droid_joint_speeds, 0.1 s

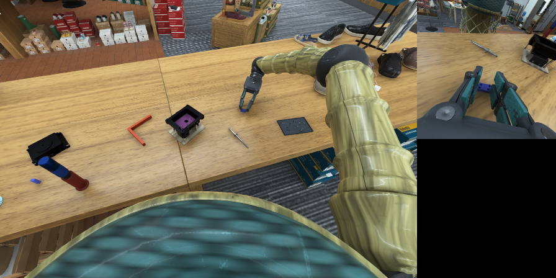R joints 96 15 36 50 -10 -107 -145, 795 -147 43, -81 32 -49, 36 93 0, 27. Torso joints 583. Base. Camera 124 4 662, 59 3 -81, 6 -100 0

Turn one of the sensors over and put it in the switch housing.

[0.15, 0.08, -0.03, 0.26, -0.05, 0.34, 0.05, 0.86, 0.003, 0.000, 0.000, 0.00]
